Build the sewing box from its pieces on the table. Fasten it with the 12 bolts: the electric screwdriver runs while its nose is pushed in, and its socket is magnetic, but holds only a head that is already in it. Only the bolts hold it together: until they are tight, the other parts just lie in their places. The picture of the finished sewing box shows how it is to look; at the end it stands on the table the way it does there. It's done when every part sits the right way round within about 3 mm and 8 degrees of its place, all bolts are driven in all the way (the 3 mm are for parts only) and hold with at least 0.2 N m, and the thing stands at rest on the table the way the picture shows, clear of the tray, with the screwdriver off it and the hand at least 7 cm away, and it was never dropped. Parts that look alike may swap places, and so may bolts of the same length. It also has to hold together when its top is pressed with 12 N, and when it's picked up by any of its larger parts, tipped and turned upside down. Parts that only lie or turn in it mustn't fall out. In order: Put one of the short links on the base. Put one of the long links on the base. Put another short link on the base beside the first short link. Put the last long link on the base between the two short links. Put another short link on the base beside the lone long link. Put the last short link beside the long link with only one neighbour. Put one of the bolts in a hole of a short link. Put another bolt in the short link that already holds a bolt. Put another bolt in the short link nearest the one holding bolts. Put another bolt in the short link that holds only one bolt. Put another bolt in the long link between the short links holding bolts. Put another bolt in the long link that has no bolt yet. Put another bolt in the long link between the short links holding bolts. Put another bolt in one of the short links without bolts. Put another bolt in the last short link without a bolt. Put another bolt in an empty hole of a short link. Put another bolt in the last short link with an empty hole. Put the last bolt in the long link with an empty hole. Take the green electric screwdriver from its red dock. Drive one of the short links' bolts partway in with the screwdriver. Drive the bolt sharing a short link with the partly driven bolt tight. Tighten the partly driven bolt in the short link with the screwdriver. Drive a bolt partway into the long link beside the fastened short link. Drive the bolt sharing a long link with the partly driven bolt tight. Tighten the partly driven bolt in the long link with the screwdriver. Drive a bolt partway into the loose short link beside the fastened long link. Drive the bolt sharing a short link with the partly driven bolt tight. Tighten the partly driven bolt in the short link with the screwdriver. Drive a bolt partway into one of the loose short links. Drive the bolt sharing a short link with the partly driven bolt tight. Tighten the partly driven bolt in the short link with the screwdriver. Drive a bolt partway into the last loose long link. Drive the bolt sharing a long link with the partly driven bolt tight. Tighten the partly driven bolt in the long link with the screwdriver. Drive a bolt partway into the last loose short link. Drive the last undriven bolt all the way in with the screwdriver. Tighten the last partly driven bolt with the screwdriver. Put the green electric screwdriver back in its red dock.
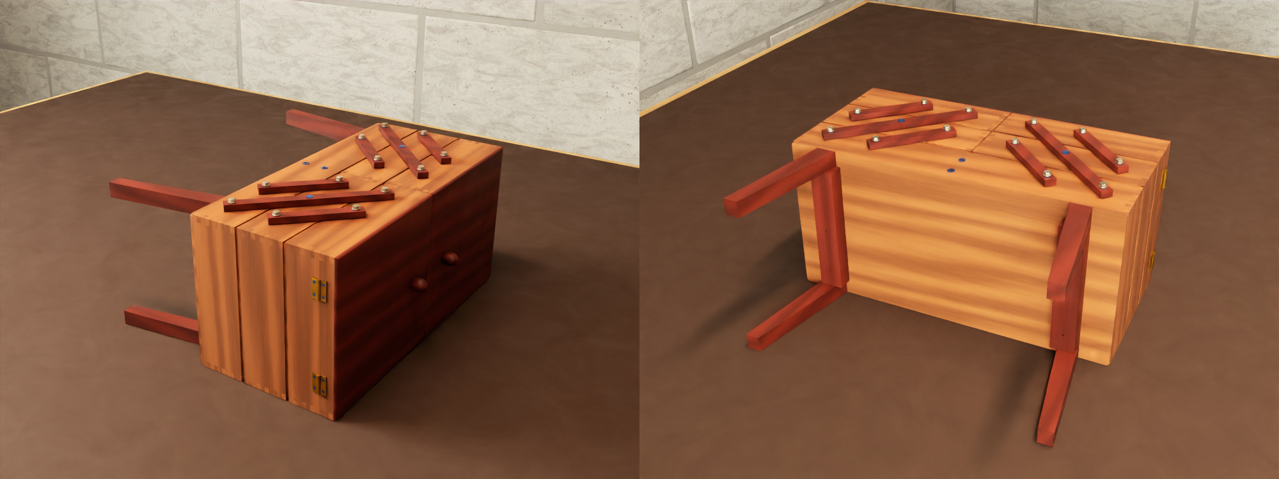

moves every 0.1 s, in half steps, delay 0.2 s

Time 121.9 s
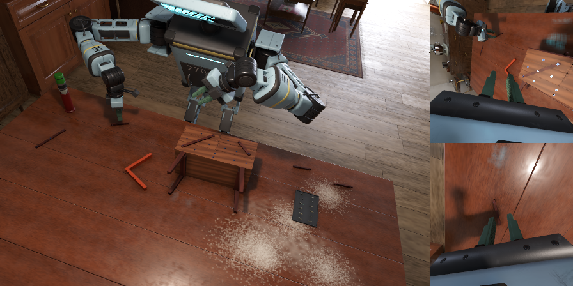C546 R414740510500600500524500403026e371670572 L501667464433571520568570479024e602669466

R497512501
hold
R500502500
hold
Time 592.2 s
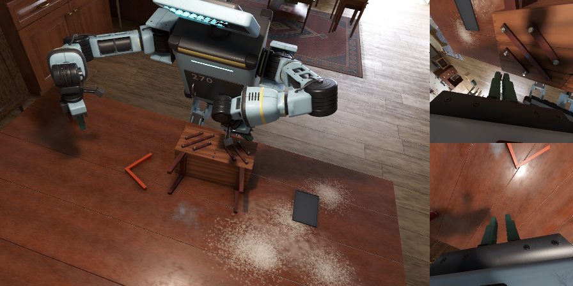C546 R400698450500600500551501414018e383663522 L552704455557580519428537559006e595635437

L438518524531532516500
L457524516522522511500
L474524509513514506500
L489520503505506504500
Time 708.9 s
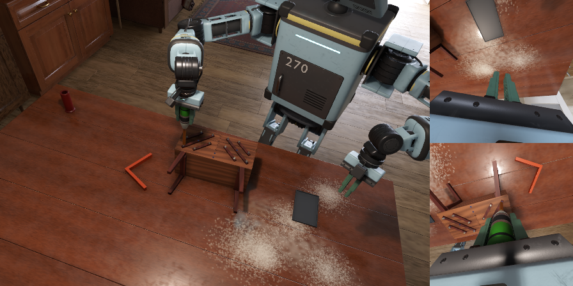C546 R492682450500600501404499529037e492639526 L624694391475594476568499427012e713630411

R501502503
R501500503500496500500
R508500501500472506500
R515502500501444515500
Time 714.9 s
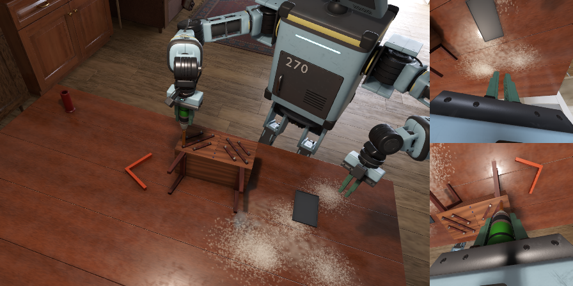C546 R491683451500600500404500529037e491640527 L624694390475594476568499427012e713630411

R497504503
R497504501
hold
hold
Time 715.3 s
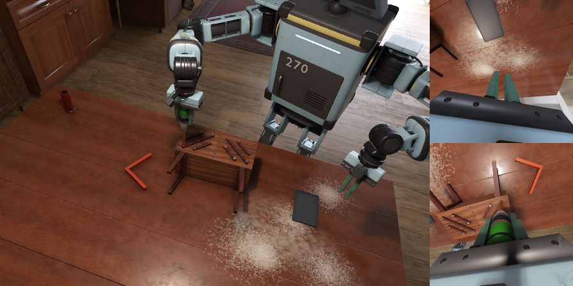C546 R491683451500600499404500529037e491640527 L624694391475594476568499427012e713630411

R499502502
hold
hold
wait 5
R499500502
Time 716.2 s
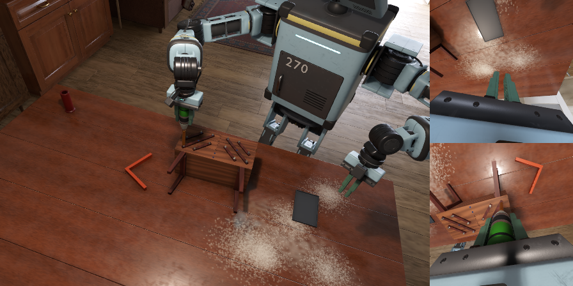C546 R491683451500600500404500529037e491640527 L624694391475594476568499427012e713630411

R499498504
R499498504
hold
hold
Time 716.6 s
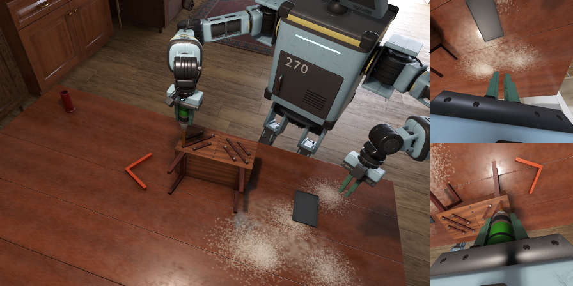C546 R491683451500600500404500529037e491640527 L624694390475594476568499427012e713630411

R497502503
R495504503
R498504499
R501502496
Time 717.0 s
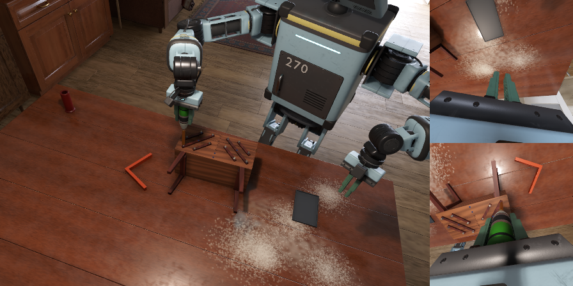C546 R491683451500600500404500529037e491640527 L624693390475594476568499427012e713630411

R504502499
R504502501
R501502504
R499502504
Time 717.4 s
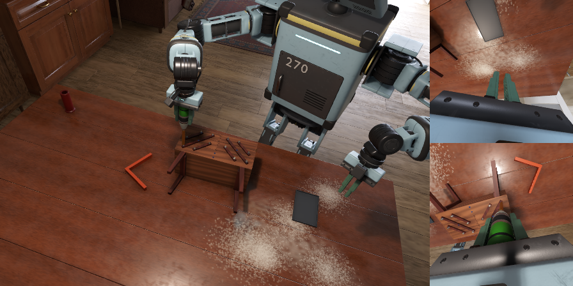C546 R491683451499600500404499529037e491640527 L624694390475594476568499427012e713630411

R497504501
hold
R503502499
hold
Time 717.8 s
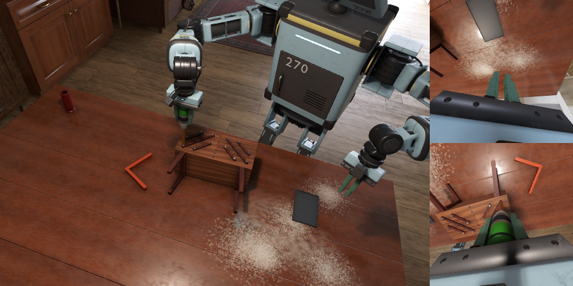C546 R491683451500600500404500529037e491640527 L624694391475594476568499427012e713630411

R504502501
R501502503
R499502502
hold
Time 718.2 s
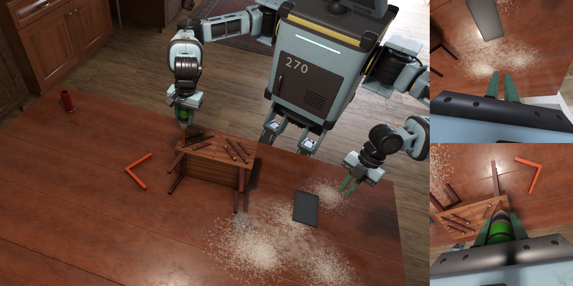C546 R491683451499600500404499529037e491640527 L624694391475594476568499427012e713630411

hold
hold
hold
hold
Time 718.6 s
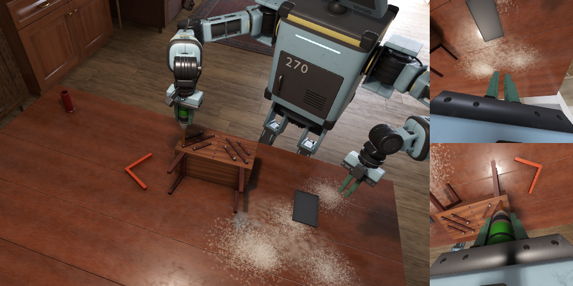C546 R491683451500600500404500529037e491640527 L624694391475594476568499427012e713630411

hold
hold
hold
hold
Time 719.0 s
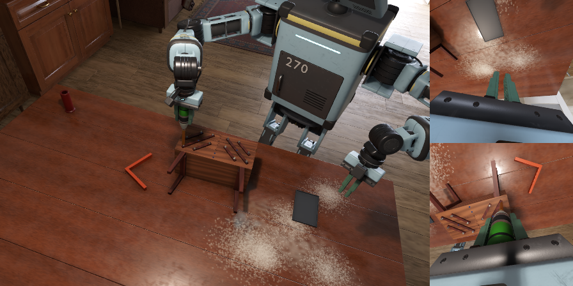C546 R491683451500600500404500529037e491640527 L624694391475594476568499427012e713630411

hold
R500500500
R500496500
R500492500
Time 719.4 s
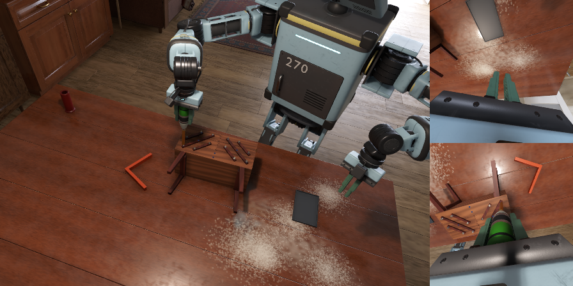C546 R491683451500600500404500529037e491640527 L624694391475594476568499427012e713630411

R502488501
R502484501
R501484498
R499488497
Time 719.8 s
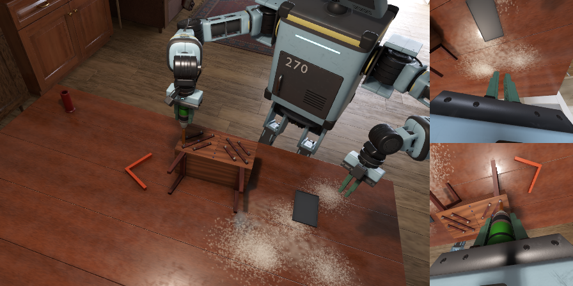C546 R491682451500600501404500529037e491639527 L624693391475594476568499427012e713630411

hold
hold
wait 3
R501498503
R503498505
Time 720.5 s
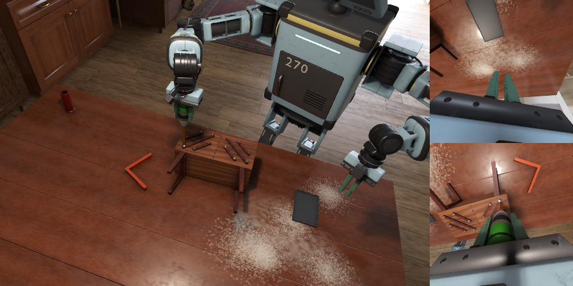C546 R491680451500600501404500529037e491638526 L624694391475594476568499427012e713630411

R503496509
R505496512
R505496510
hold
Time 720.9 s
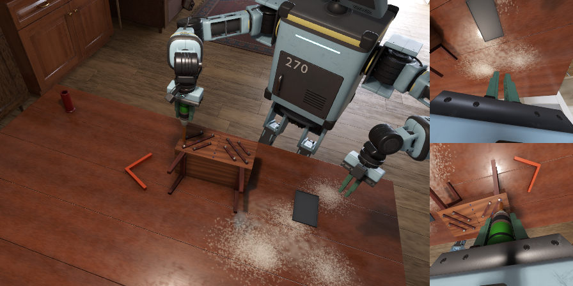C546 R491680452500600501404499529037e491638527 L624694390475594476568499427012e713630411

hold
hold
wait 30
R500500494
R502506482
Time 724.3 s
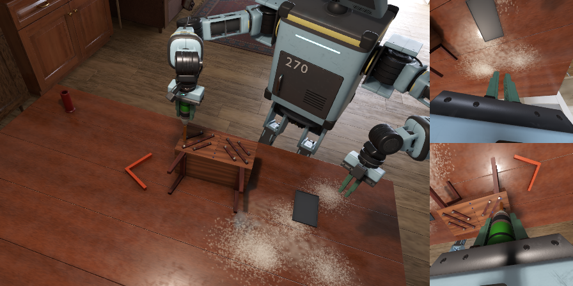C546 R492680453500600501404500529037e490638528 L624694391475594476568499427012e713630411

R502510475
R502508482
R501504492
hold
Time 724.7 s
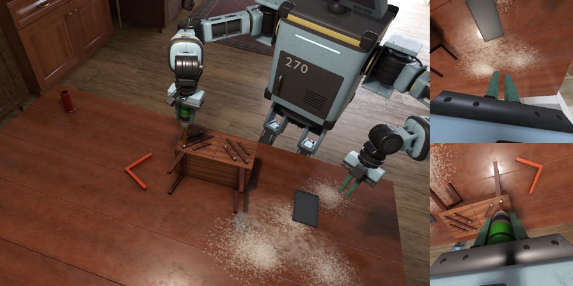C546 R492682449500600501404500529037e492639525 L624694390475594476568499427012e713630411

R499500502
R500502500
hold
R502502501
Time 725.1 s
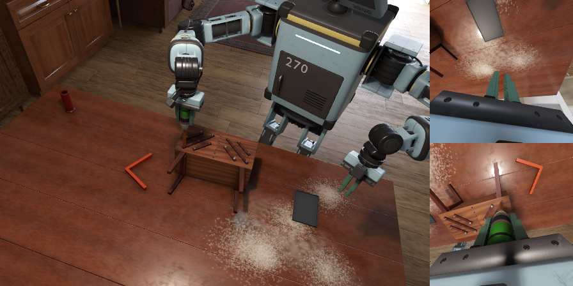C546 R492682449500600501404500529037e492639525 L624694391475594476568499427012e713630411

hold
R500500500
R501500496504488501500
R507500490513460506500
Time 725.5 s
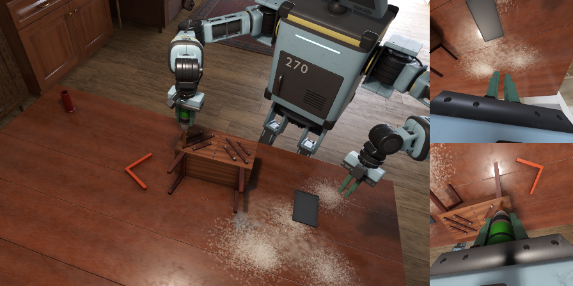C546 R492683449500600501404500529037e492639525 L624694391475594476568499427012e713630411

R512500483518436508500
R513502479523428507500
R510502480521452507500e528470450
R506500487510514509500
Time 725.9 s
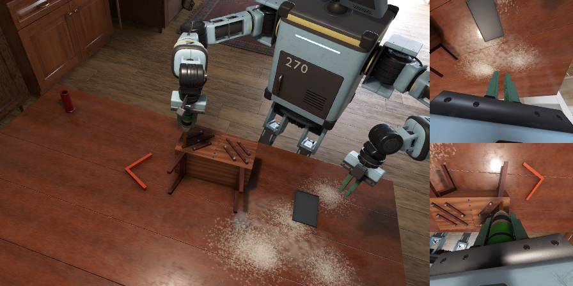C546 R494683446494599510400495495037e495638519 L624694390475594476568499427012e713630411

R501498496498568514500
R502502501493594517500
R502500501490602518500
R501500498490604518500e497490501
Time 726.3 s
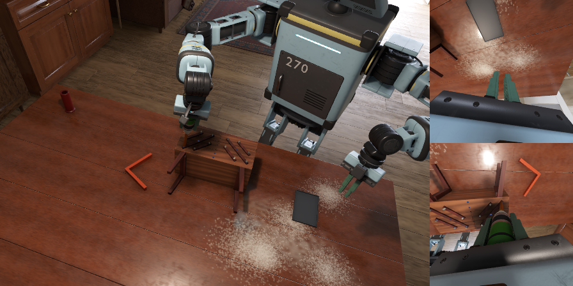C546 R495684444490598518402487514037e499634511 L624694391475594476568499427012e713630411

R501500498491588516500e497482501
R500500500495548509500
hold
hold
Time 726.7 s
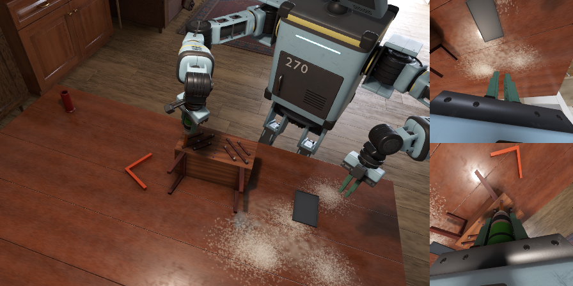C546 R496684444489598518435480573037e499633511 L624694391475594476568499427012e713630411

R500498500500500500500
hold
hold
hold
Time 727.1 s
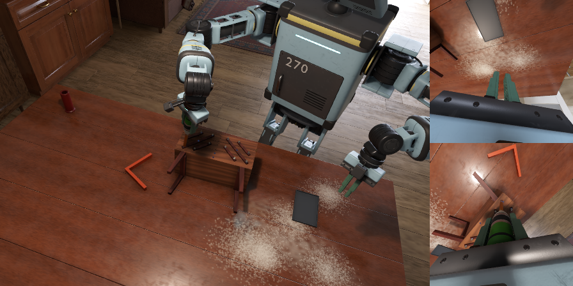C546 R495684444490598518436480575037e499633511 L624694390475594476568499427012e713630411

hold
R499498504496498499500
R494496511491492495500
R491496516488488490500
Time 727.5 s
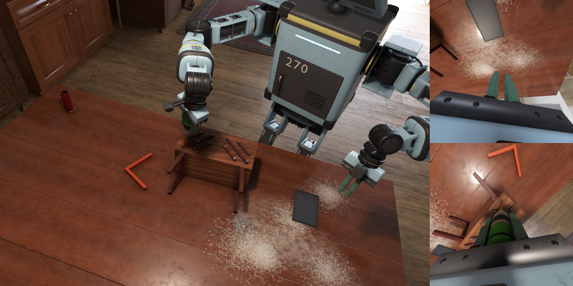C546 R495684444490598517436480574037e499633511 L624694391475594476568499427012e713630411

R488496519487486489500
R488496517487486489500
R488496517486486491500
R491498516490486493500
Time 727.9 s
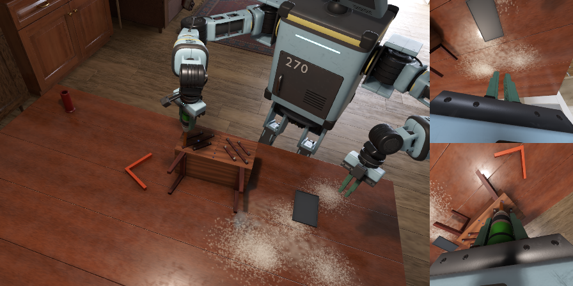C546 R493683447496600507429492570037e494633519 L624694391475594476568499427012e713630411

R491498514495486496500
R495498509498486499500
R499498504500486500500
R499498502502488501500
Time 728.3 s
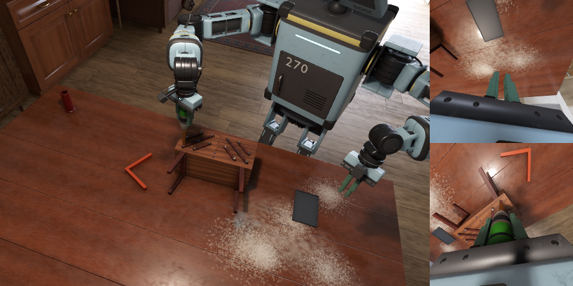C546 R491683451500600501422499562037e491635526 L624694391475594476568499427012e713630411

R499500502500488500500
R500502500500486500500
R499502497500486500500
R499502496500486500500
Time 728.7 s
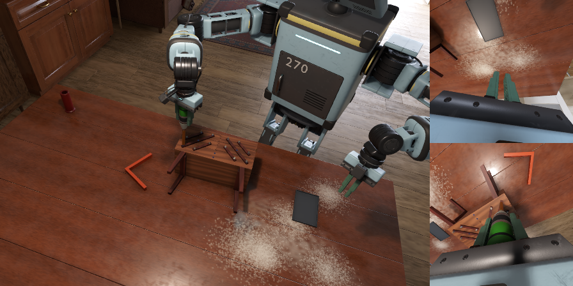C546 R491683451500600501416499554037e491635527 L624694390475594476568499427012e713630411

R503500499500486500500
R504500501500486500500
R501500504498486499500
R499500504498486499500
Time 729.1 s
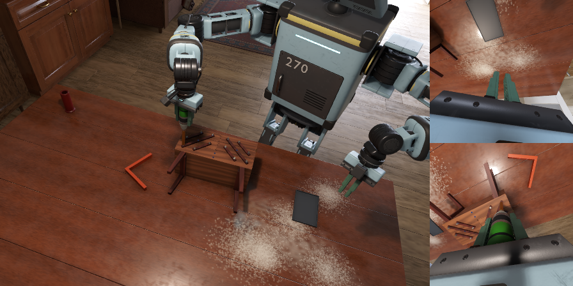C546 R491684451499600501410499545037e491635526 L624694391475594476568499427012e713630411

R500500500501488498500
R499500497503488499500
R501500496500486500500
R503500499500488500500
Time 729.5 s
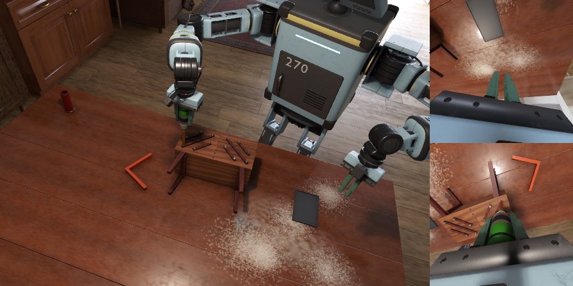C546 R491684451500600501406499535037e491635527 L624694391475594476568499427012e713630411

hold
R500500500
hold
hold
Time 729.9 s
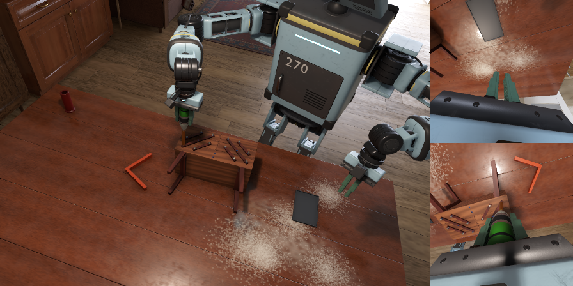C546 R491684451499600501404499529037e491635526 L624694391475594476568499427012e713630411

hold
hold
hold
hold
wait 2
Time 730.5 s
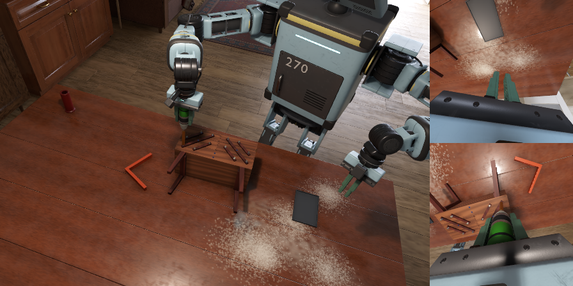C546 R491684451499600501404499529037e491635527 L624694391475594476568499427012e713630411

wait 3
R499504502
R499506502
R498508499
R498508499
hold
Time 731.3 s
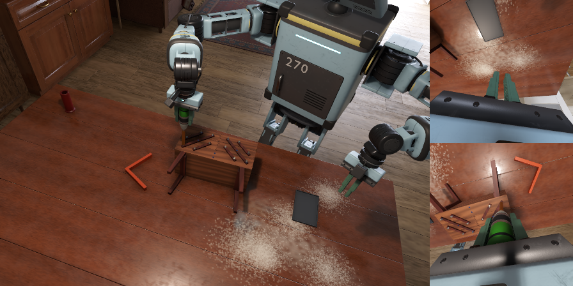C546 R491684451499600501404499529037e491635527 L624694391475594476568499427012e713630411

hold
hold
R500506500
hold
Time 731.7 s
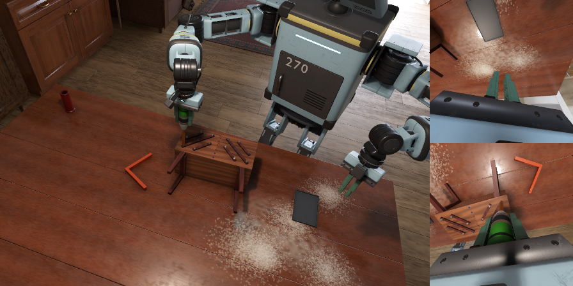C546 R491684451500600501404499529037e491635527 L624694391475594476568499427012e713630411

hold
R500506500
hold
hold
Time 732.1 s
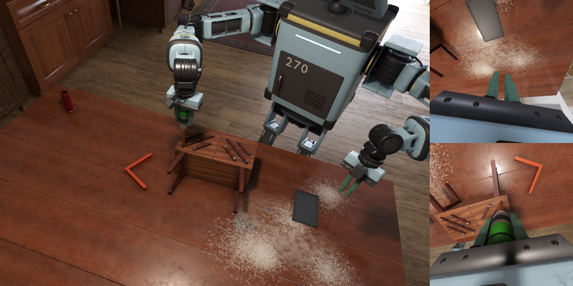C546 R491684451500600501404499529037e491635527 L624694391475594476568499427012e713630411

R500506500
hold
hold
hold
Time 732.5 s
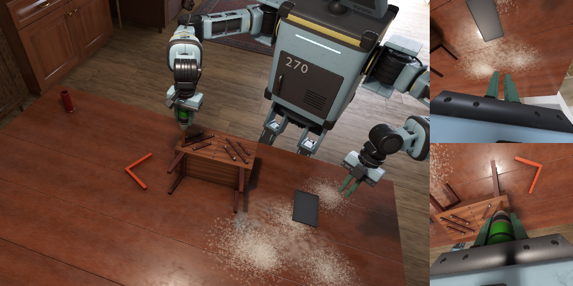C546 R491684451499600501404499529037e491635527 L624694391475594476568499427012e713630411

R500504500
R500500500
R500498500
hold
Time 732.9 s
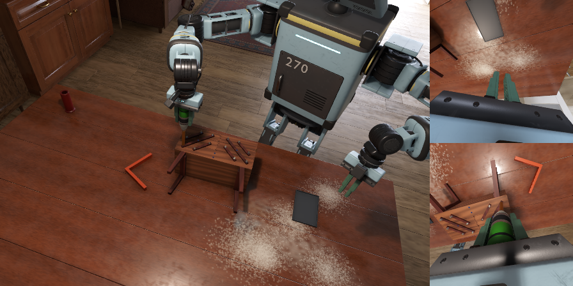C546 R491684451499600501404499529037e491635527 L624694391475594476568499427012e713630411

R500500500
hold
hold
hold
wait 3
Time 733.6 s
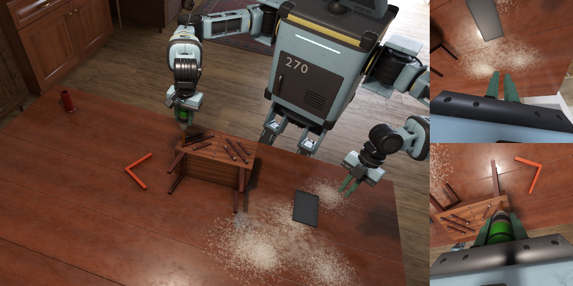C546 R491684451500600501404499529037e491635527 L624693391475594476568499427012e713630411

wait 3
R500506500
R500510500
R500510500
R500510500
hold
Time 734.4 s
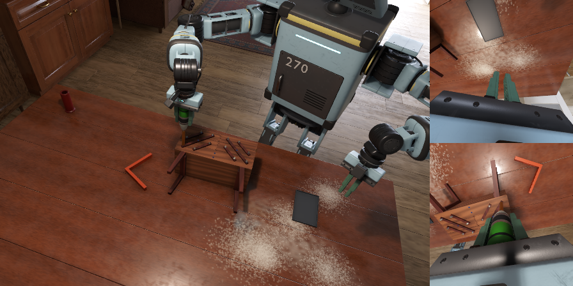C546 R491684451499600501404499529037e491635527 L624693391475594476568499427012e713630411

hold
R499508502
hold
hold
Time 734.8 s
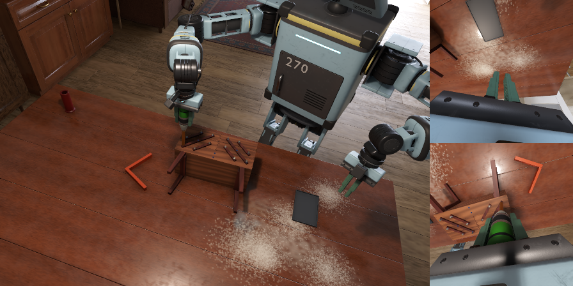C546 R491685451499600501404499529037e491635527 L624694391475594476568499427012e713630411

R500510500
hold
R500510500
hold
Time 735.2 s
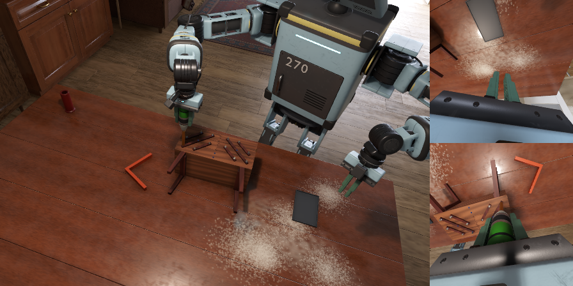C546 R491685451500600501404499529037e491635527 L624694391475594476568499427012e713630411

R500510500
hold
R500510500
hold
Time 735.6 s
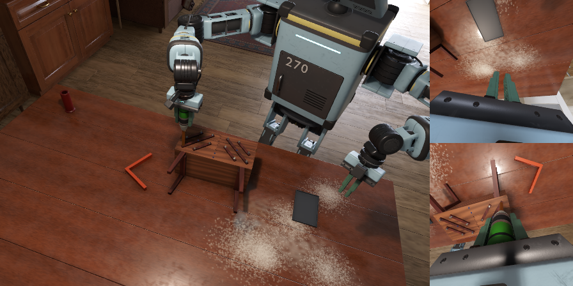C546 R491685451499600501404499529037e491636527 L624694391475594476568499427012e713630411

R499510502
hold
R499512502
hold
